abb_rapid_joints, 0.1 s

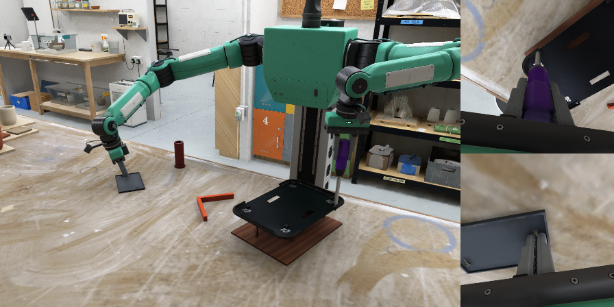R joints 67 54 -89 59 -82 79 41, 605 -518 17, -20 16 -97, -62 -78 0, 2. L joints 106 56 -109 109 -81 82 79, 542 290 249, -4 -2 -100, 46 -89 0, 29. Torso joints 654. Base. Camera 1539 509 650, -80 -47 -38, -51 86 1
T_ROB_R: MoveAbsJ [67.3,54.4,-88.9,59.3,-81.9,79.3,40.7], vmax, fine, tool0;
T_ROB_R: g_MoveTo 1.8;
T_ROB_L: MoveAbsJ [105.6,55.6,-109.3,109.2,-81.1,81.5,78.8], vmax, fine, tool0;
T_ROB_L: g_MoveTo 28.6;
Set_torso [654.1];
Set_base [0.0,0.0,0.0];

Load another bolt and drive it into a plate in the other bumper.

T_ROB_R: MoveAbsJ [67.2,54.4,-88.9,59.2,-81.9,79.2,40.7], vmax, fine, tool0;
T_ROB_R: g_MoveTo 3.0;
T_ROB_L: MoveAbsJ [105.6,55.3,-109.2,109.2,-81.1,81.5,79.0], vmax, fine, tool0;
T_ROB_L: g_MoveTo 0.0;
Set_base [0.0,0.1,0.0];
